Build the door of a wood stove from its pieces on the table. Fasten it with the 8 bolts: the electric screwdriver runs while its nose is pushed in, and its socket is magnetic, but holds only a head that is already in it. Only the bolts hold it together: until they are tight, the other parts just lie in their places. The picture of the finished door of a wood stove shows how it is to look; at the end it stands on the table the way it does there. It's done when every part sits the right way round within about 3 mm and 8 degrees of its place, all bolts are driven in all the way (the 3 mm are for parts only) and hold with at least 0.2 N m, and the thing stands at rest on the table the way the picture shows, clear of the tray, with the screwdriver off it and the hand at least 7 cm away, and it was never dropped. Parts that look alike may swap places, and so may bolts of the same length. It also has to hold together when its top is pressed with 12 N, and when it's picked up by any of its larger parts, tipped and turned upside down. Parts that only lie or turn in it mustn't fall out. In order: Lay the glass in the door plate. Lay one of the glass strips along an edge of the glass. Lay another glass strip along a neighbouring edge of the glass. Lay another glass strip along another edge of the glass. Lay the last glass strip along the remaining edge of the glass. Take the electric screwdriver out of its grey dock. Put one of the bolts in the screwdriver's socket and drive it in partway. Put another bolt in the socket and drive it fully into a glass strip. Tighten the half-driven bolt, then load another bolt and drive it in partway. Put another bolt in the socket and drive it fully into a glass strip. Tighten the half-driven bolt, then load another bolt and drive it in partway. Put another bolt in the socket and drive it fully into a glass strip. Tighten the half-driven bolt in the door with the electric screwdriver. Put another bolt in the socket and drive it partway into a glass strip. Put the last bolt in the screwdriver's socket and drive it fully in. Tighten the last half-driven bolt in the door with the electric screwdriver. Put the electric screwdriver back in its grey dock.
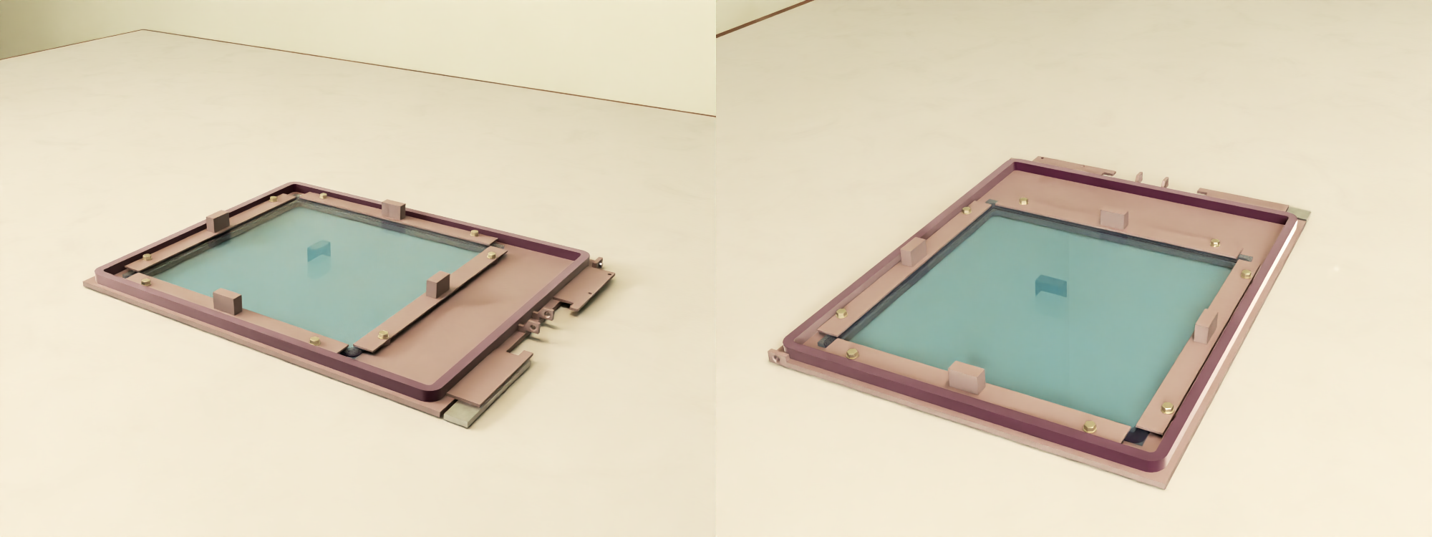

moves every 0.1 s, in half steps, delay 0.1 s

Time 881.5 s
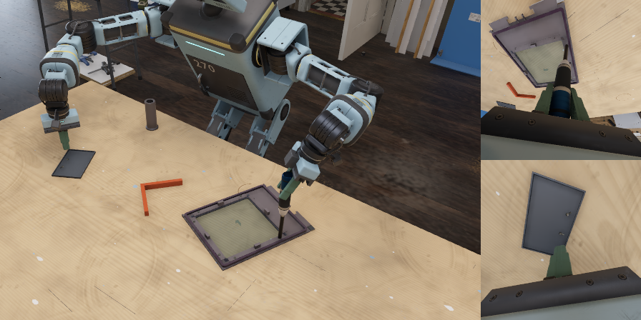C536 R364738581500600500409500458000e367670657 L535703488456590497506500400030e597669556

hold
L498512501
hold
L500512500
hold
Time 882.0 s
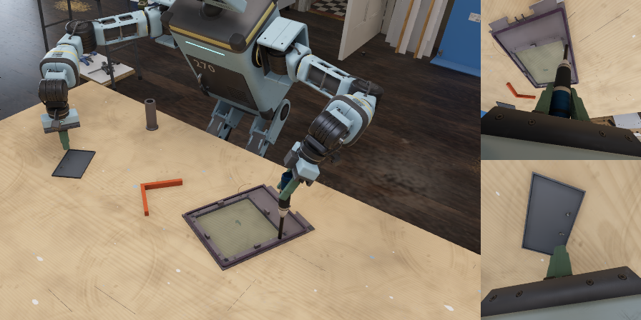C536 R364738581500600500409500458000e367670657 L535703488456590497506499400030e597669556

hold
L500512500
hold
hold
hold
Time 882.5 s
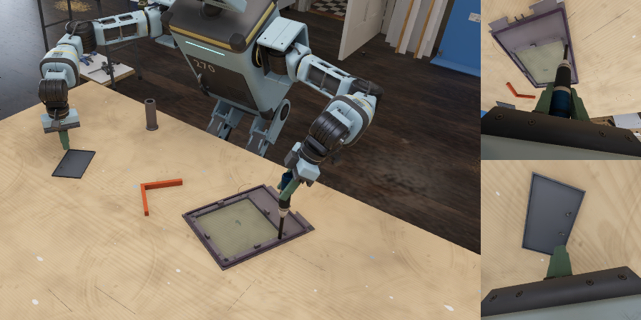C536 R364738581500600500409500458000e367670657 L535703488456590497507500400030e597669556

hold
hold
hold
hold
hold
L500512500
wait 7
L500506500
L500500500
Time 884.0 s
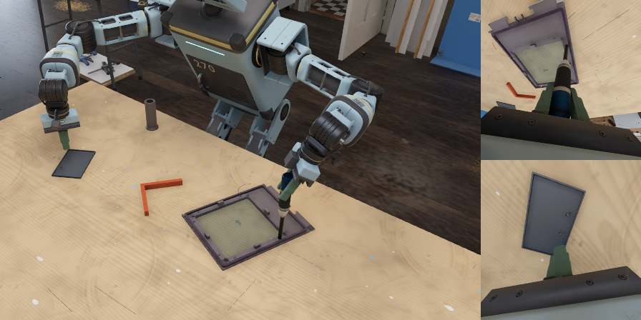C536 R364738581500600500409500458000e367670657 L535703488456590497506500400030e597669556

L500494500
L498490501
L500486500
L500482500
L501488502
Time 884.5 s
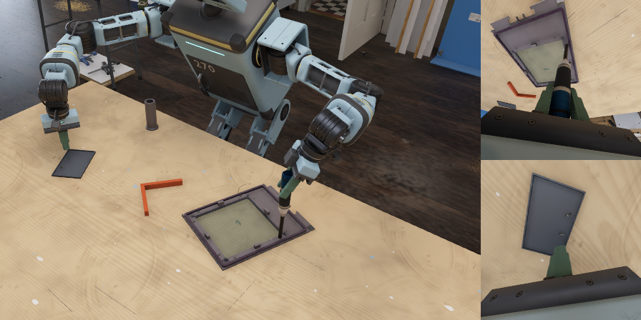C536 R364738581500600500409500458000e367670657 L535701488456590497506500400030e596669555

hold
hold
L500498500
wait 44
R500486500
R500466500500500500514
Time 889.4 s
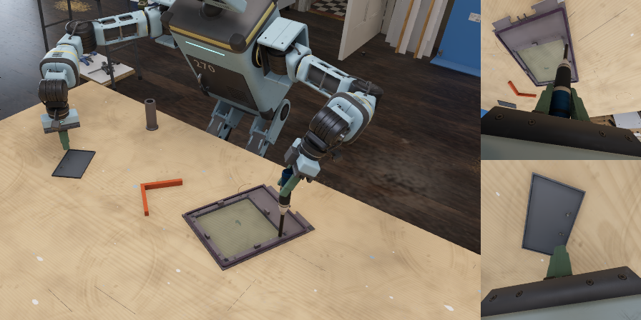C536 R364738581500600500409500458000e367670657 L535700488456590497506500400030e596668555

R499458498503486503510
R499466496511462507500
R497484490516442512500
R494504489520432517500
R494516489519428519500
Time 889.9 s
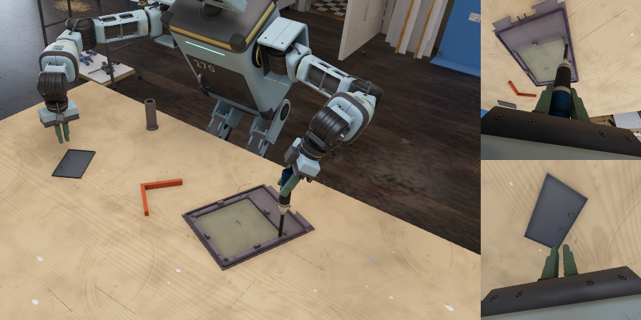C536 R363730580494600506422499437010e369666654 L535700488456590497506500400030e596668555

R494516489515430520500e514494479
R494518489510436520500
R496518489506444519500
R497524490504458513500
R496532493502474508500
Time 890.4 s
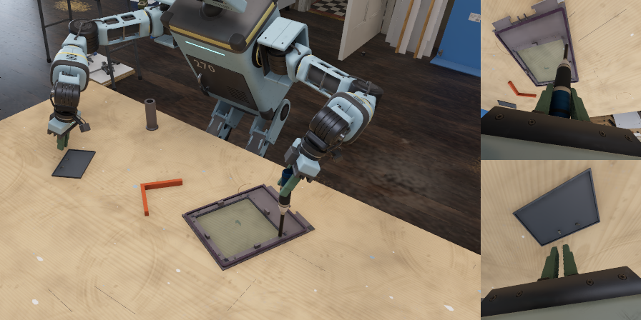C536 R362735577471595508473500404010e373666648 L535700488456590497506500400030e596668555

R497532497501488504500
R500526500499496503500
R501516502
hold
hold
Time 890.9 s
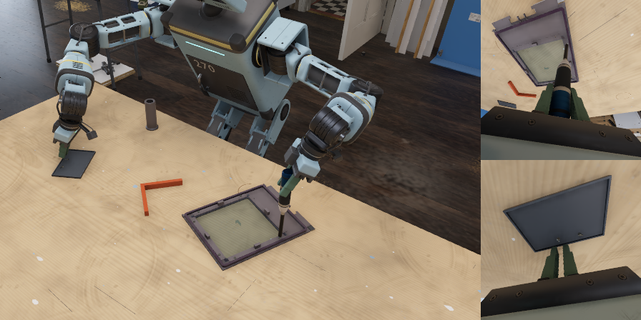C536 R362741576466594505486500401010e373669648 L535700488456590497506500400030e596668555

hold
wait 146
R500500500500502500500
R500500500500506500500
R501504502500510500500
R501508502500512500500e505500490
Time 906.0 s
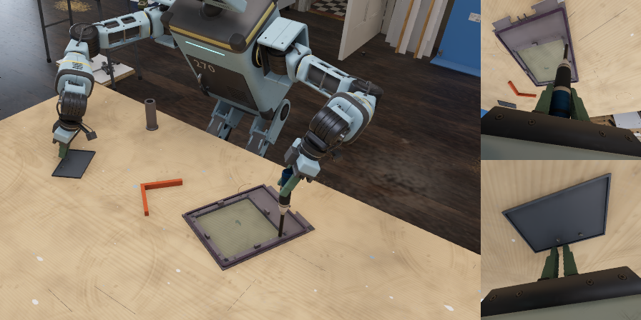C536 R362742576466594505483499401010e373669648 L535700488456590497506500400030e596668555

R501510502500512500500 Le500494500
R501510502500512500500
R501510502500510500500
R501512502502508499500
R499504498500504500500
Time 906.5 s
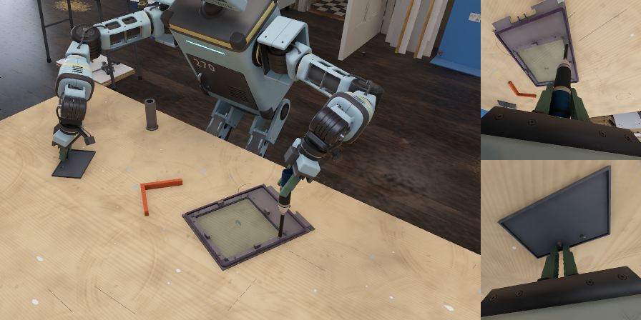C536 R362745577467594509472500404010e375670646 L535700488456590497506500400030e596668555

R500504500
hold
R500502500
hold
R500502500500500500490
hold
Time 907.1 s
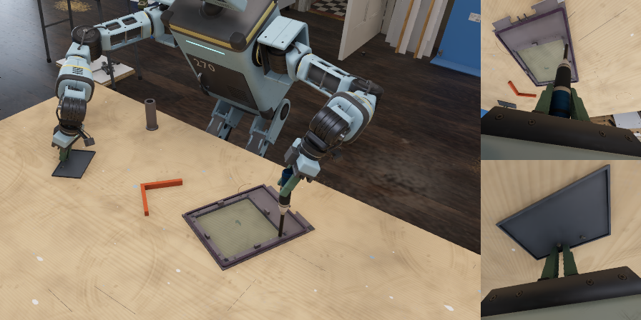C536 R362745577467594509471500404010e375671645 L535700488456590497506500400030e596668555

hold
hold
hold
hold
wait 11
R499500503 L498494501
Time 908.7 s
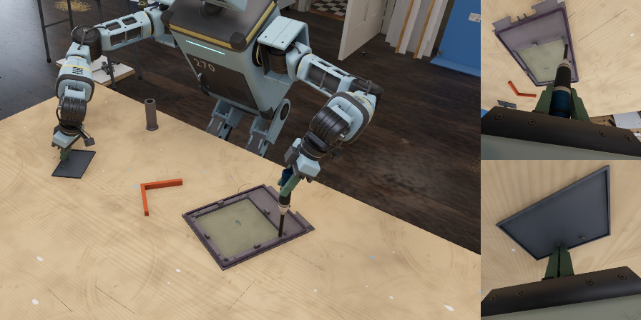C536 R362745577467594509471500404002e375671645 L535700488456590497506500400030e596668555

R501490502 L492478507
R500478500 L479464519501500502500
R503464501 L457464543503500503500
R510458505499502496500 L436474562504500507500
R525460513496504489500 L422480571504500507500
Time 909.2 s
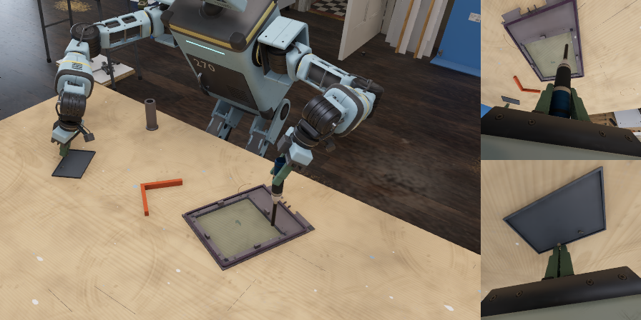C536 R362740577468594509471499404002e374669646 L528694495455589498506501400030e596667555

R542468520495504483500 L419482574504500507500
R553478523493506479500 L417482575505500509500
R560486525492508475500e479492534 L419482574505500509500
R563488528492508473500 L419482574505500509500e483500486
R564488530492506473500 L417482575505500509500
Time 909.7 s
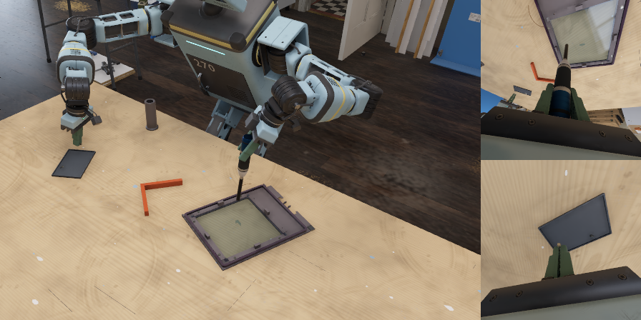C536 R374733582483598505466499406002e369665654 L508690512449586501507505400030e595668554

R563488528492506475500 L417482575504500507500
R563490528490508476500 L417484575504500507500
R565488526490508474500 L416482573503500510500
R566488523489506472500 L417482575503498510500
R566488517487506473500 L417482577504498507500e440502469
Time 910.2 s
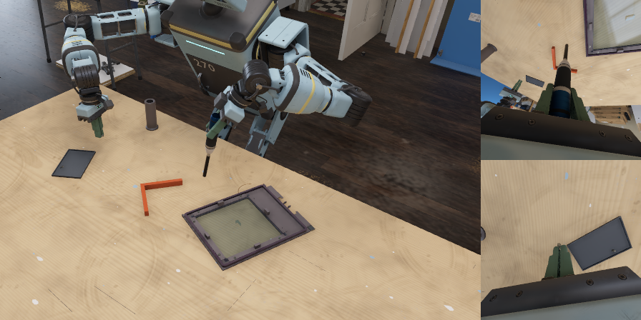C536 R393729590509600495460499409002e364667664 L483685534443582504507509401030e586670548

R564492511487506473500 L417482577504500507500
R561494506487504473500 L419482576504500507500
R557498501490504474500 L421484573505500509500
R550500492488502476500 L419482574505500509500
R542502487489500478500 L419482574505500509500e409494478
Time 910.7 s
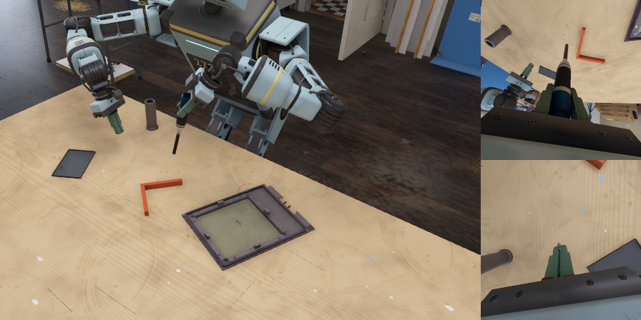C536 R409728592532593484455500411002e362671672 L461681554437578506507514401030e567671540

R537504484490500480500e500516500 L419482574504500507500
R533504485493500483500 L422484571504500507500
R527502485493500485500 L432486564502500508500
R524504488494500487500 L443496552502500506500
R520502491495500491500 L455508537502500506500
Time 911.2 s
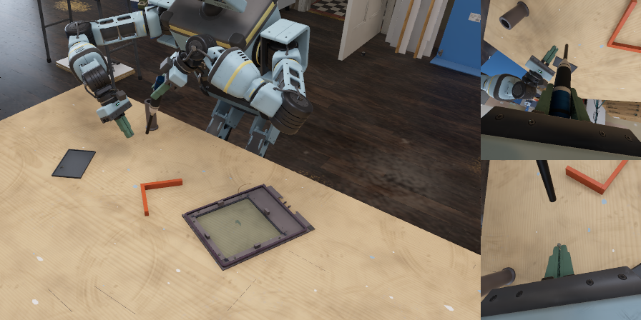C536 R418729588546586477455500410002e363676672 L441677573433573508506517402030e542669536

R517502495496500493500 L469518527
R511502494496500495500 L483522514
R505502496497500497500 L491518505
hold
R502500499 L501502502
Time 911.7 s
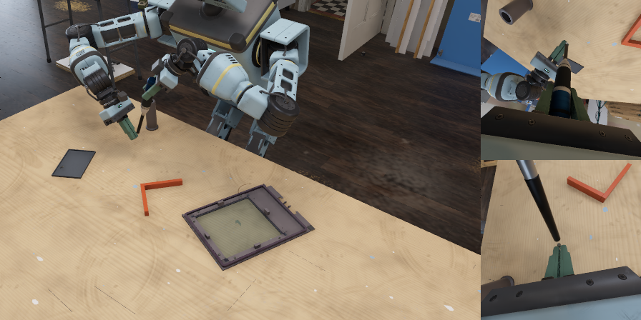C536 R421729586551582474455499411002e363679671 L434682578431572509506518402030e534672537

hold
hold
hold
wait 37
L500500500
L500502500
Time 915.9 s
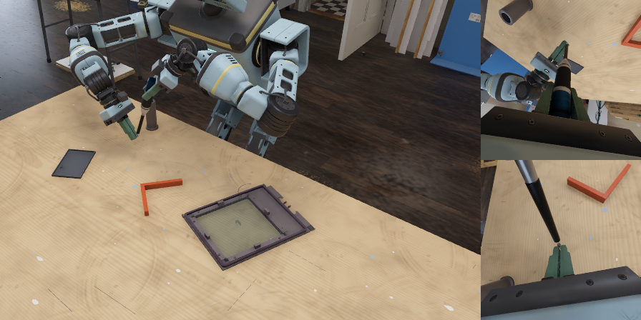C536 R421729586551582474455499411002e363679671 L434682578431572509506518402030e534672537

L498506501
L497508503
L497508503
R500498500 L498506501
L498504501
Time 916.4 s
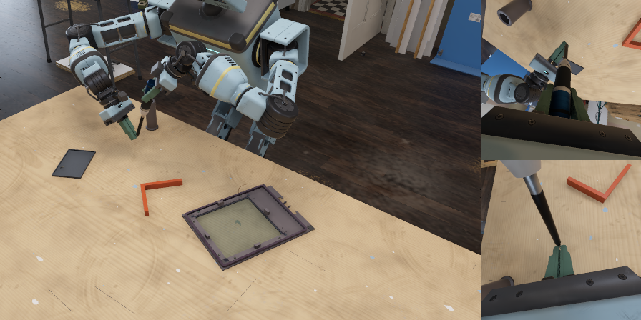C536 R421729586551582474455499411002e363679671 L434684578431572509506518402030e533673537

L498504501
L499502503
L499502503
hold
L500502500
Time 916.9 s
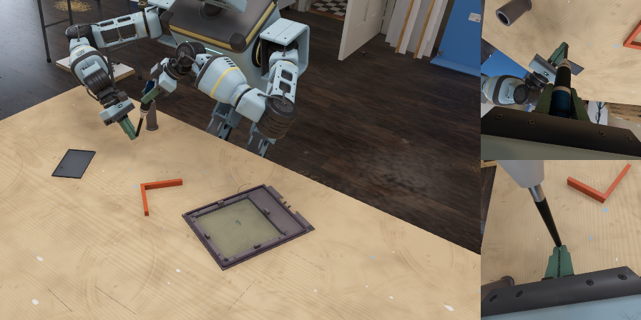C536 R421729586550582474455499411002e363679671 L433685579431572509506518402030e533674537

L500502500502498499500
L499502498506484498500
R500498500 L499502498509470495500
L499500498511466494500
L501502497513464494500
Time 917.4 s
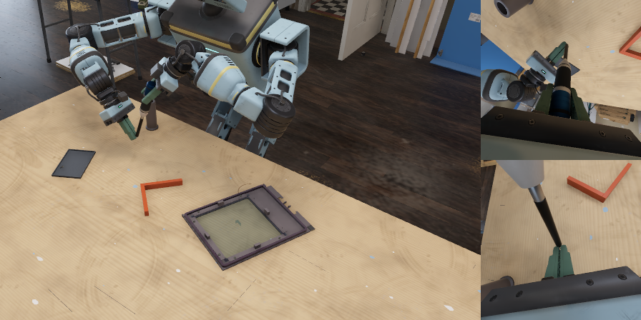C536 R421729586550583474455499410002e363679671 L433686578432573502521522405030e531674537

L501502497513464494500e480486504
L501502497513464494500
L501502497513464494500
L501504497513464494500
L501500497511464494500
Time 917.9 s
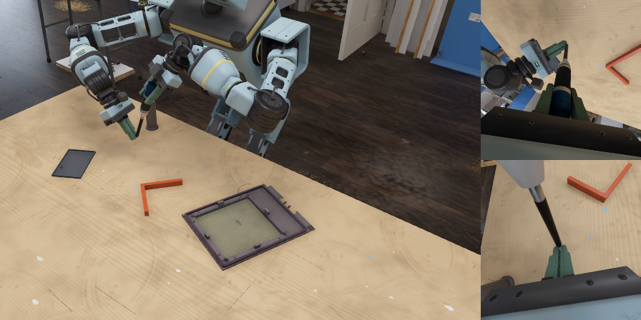C536 R421729587550582474455499410002e363678671 L434686577438577488552530420030e525671539

L503500497511464494500
L503500497513464494500
L503502497513466494500
L504500499511466494500e475488506
L504500499511464494500
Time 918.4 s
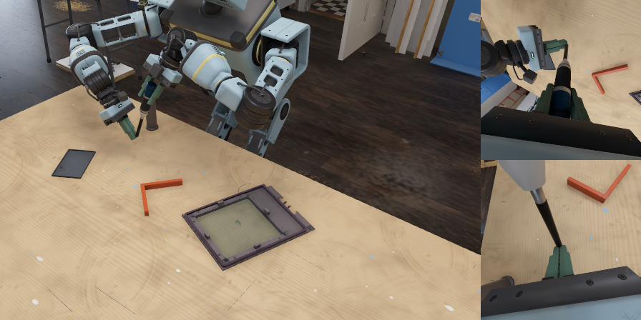C536 R421729586551582474455499410001e363678671 L434687577448582478577534446030e518669541

L504500499512464492500e475480508
L504500499511466494500e485464505
L502500499507480496500
L503498501501494497500
hold
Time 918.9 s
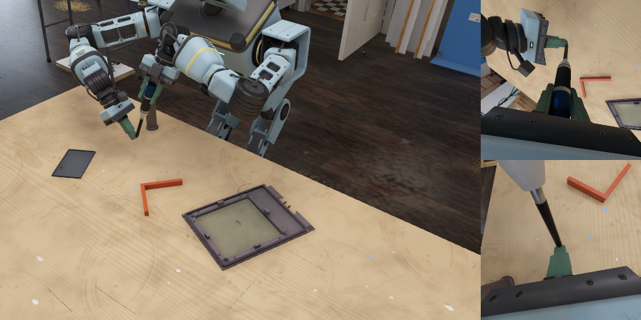C536 R421729586550582474455499411000e363679671 L435687576458587473589534470030e513664542

L500500500
L500500500500500500500
hold
hold
hold
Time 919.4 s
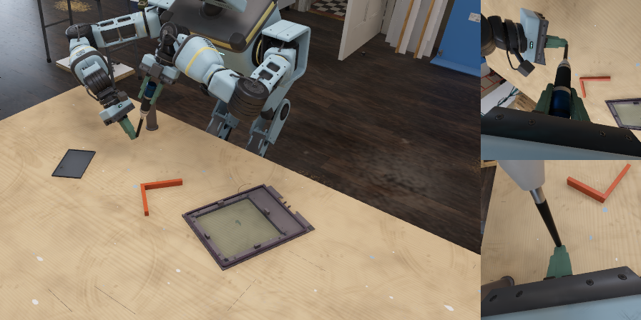C536 R421729586550582474455499411000e363679671 L435687576458587472589534471030e512664542

hold
hold
hold
R500502500
hold
hold
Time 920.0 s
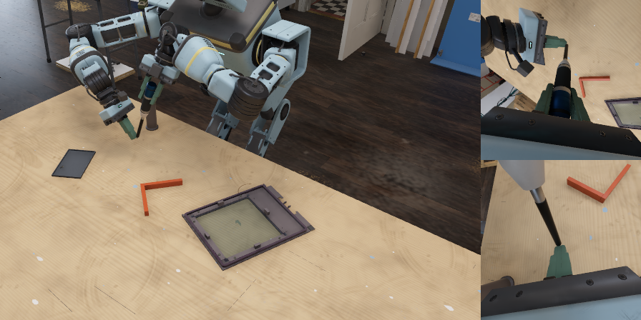C536 R421729586551582474455499411000e363679672 L435687576459587472590533470030e512663542

R502500499500500500514
R503500501500500500510 L499498503501500504500
hold
L502498499500500500500
hold
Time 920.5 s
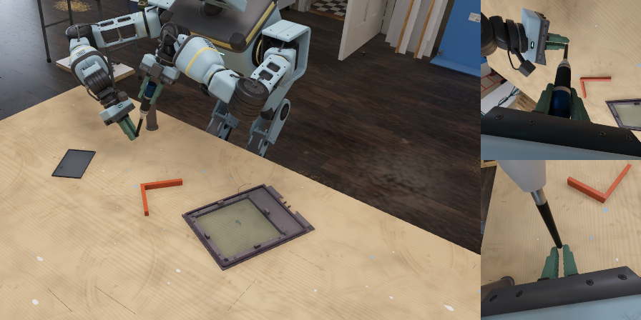C536 R421729587551582474455499411010e363679672 L435687576457586473589535470030e513664542

hold
hold
hold
hold
hold
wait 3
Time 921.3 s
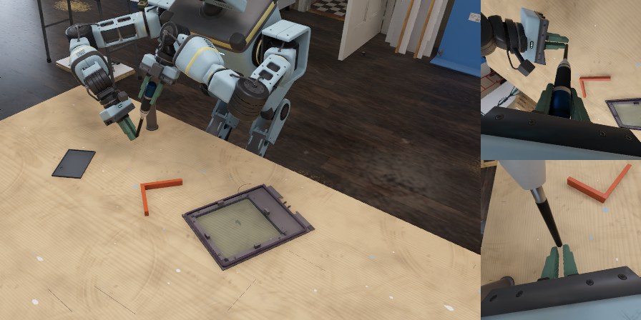C536 R421729587551582474455499411010e363679672 L435687576458586473589534470030e513664542

hold
hold
hold
hold
hold
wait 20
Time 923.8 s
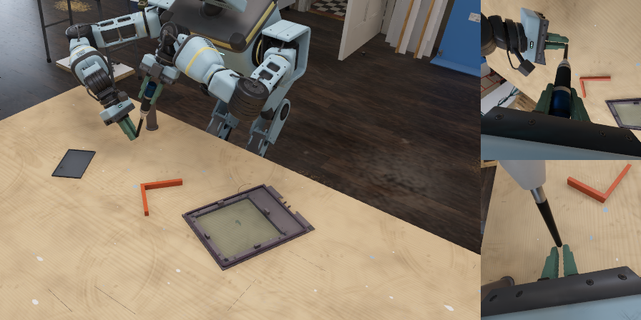C536 R421729587551582474455499411010e363679672 L435687576458586473589534470030e513664542

hold
hold
hold
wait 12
R498500501
R482502508 L510484497500502500500
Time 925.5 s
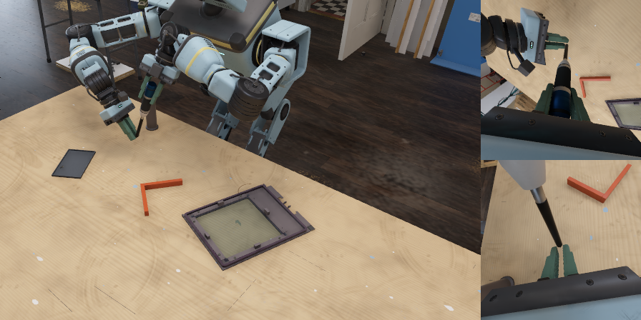C536 R421729587551582474455499411010e363679672 L435687576458586473589534470030e513664542

R461504517500502500490 L522468491499504498500e525468492
R435506514504508505500 L543470478497514497500
R412508501509516514500 L566486464496526495500
R398510478515528522500 L585504450495534491500e612512475
R393510461519538527500 L592510446493538492500
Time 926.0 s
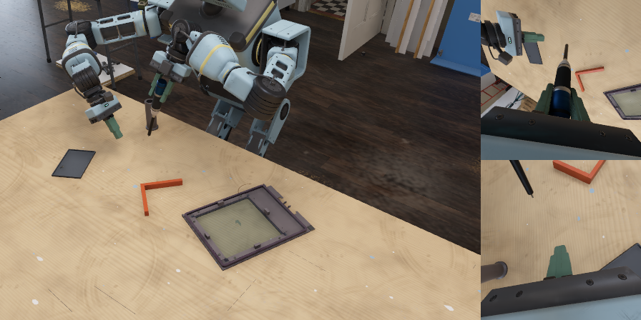C536 R405731588543587474448500415000e362678677 L446682571457587477585530457030e524661539

R393508452522542529500 L594512445491538492500
R391510453526542528500 L594512447491538490500
R397506453527540525500e524472423 L594508447491540490500
R404506457528540523500 L594510447491540492500e632510525
R416506461525536519500 L596512446490540495500
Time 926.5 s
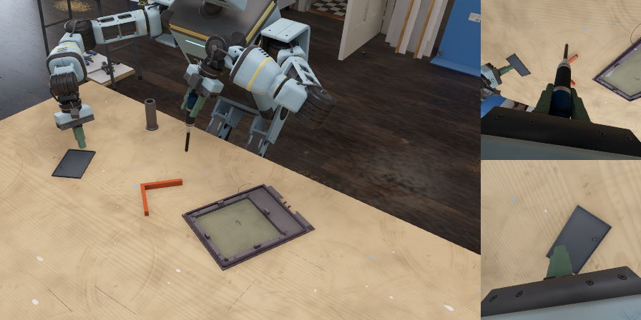C536 R379733577515597483422501437000e365671663 L469685557458589485568520430030e558665538

R429506468522530516500 L594510445488540495500
R449518478516520512500 L594510447488540495500
R468530485511514507500 L594508447488540495500
R484534495506508505500 L592508448488540495500
R495526497 L589508449489538497500
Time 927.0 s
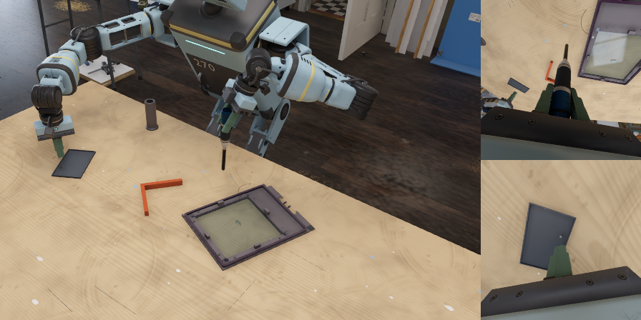C536 R362738569501600499409501458000e375671646 L497689542457590493535509407030e591666551

R499514498501500502500 L580510456489534499500
L568512462491530499500
R500500500 L552518471493522498500
L535526478496516499500
L519526488496508499500
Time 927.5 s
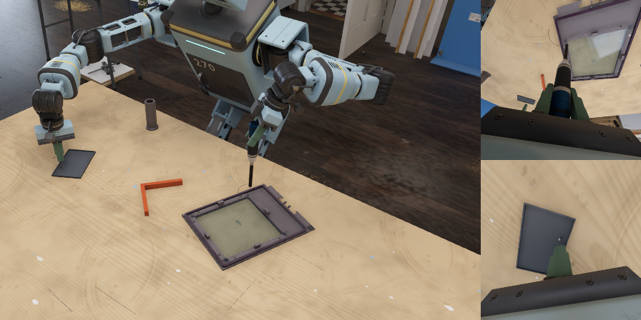C536 R362741569500600500409500459000e376673644 L515693531456590497509501400030e606662565

L507522496
L501514502
hold
hold
hold
hold
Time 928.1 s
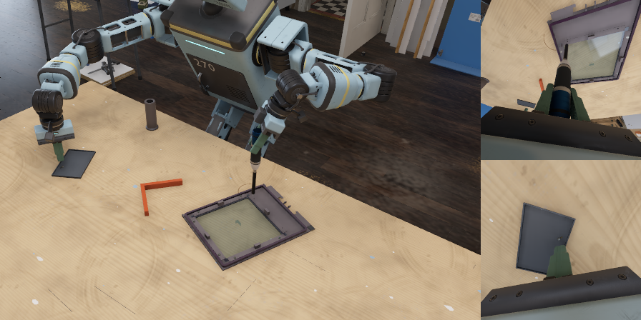C536 R362741569500600500409500459000e376673644 L517697530457590497507500400030e608661567

hold
hold
hold
hold
hold
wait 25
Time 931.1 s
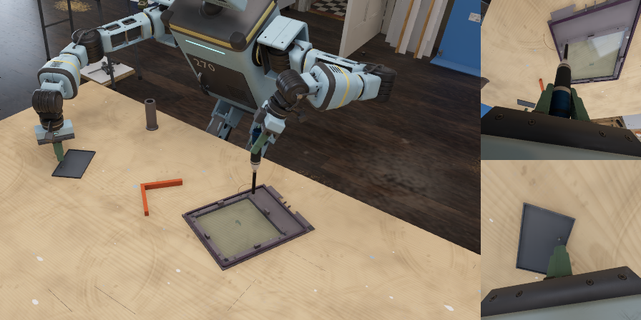C536 R362741569500600500409500459000e376673644 L517697530457590497507500400030e608661567

hold
hold
hold
hold
hold
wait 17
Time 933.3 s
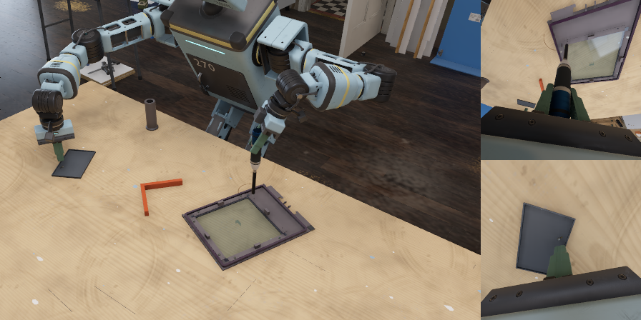C536 R362741569500600500409500459000e376673644 L517697530457590497507500400030e608661567

hold
hold
hold
hold
hold
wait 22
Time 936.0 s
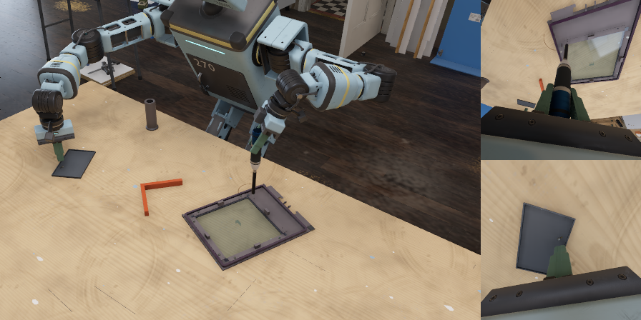C536 R362741569500600500409500459000e376673644 L517697530457590497507500400030e608661567

hold
hold
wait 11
L502502499
L502506499
L503508501
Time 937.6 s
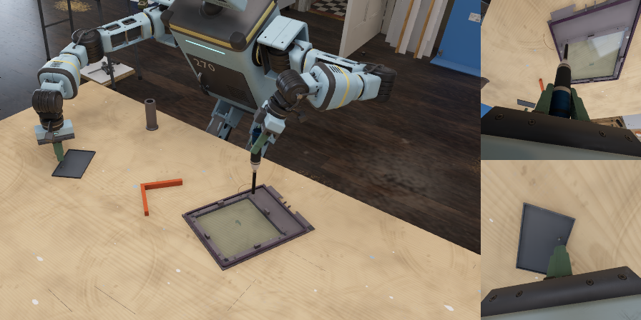C536 R362741569500600500409500459000e376673644 L517697530457590497507500400030e608661567

L504506501
L504506501
L503504501
L501504502
L500502500
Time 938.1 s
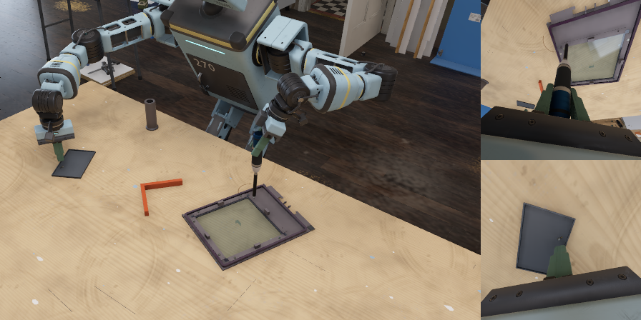C536 R362741569500600500409500459000e376673644 L518699530457590497507500400030e609661568

L500502500
L500502500
L500502500
L500502500
L500502500
